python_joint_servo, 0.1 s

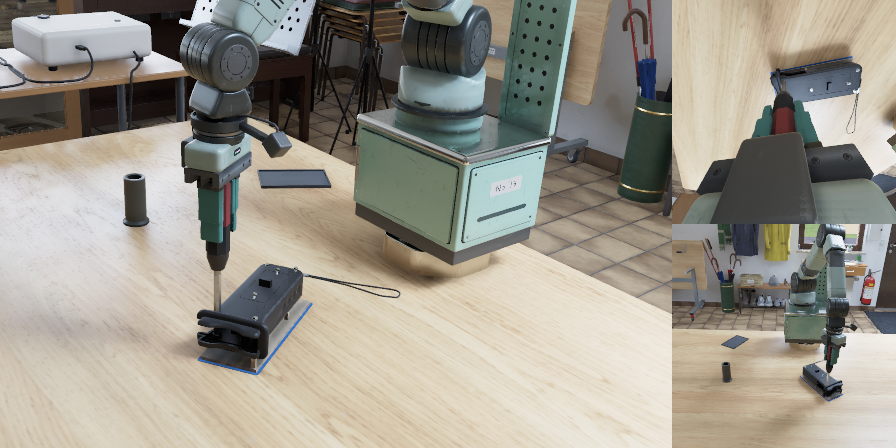R joints -19 40 -12 101 12 40 59, 488 58 951, 0 0 -100, -85 -53 0, 30. Camera 1019 914 1405, -59 -70 -40, -78 63 6
arm.servo_j([-0.329, 0.694, -0.208, 1.766, 0.205, 0.699, 1.025])
arm.gripper.move(0.030)

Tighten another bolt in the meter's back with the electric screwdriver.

arm.servo_j([-0.350, 0.705, -0.235, 1.770, 0.233, 0.692, 1.004])
arm.gripper.move(0.000)
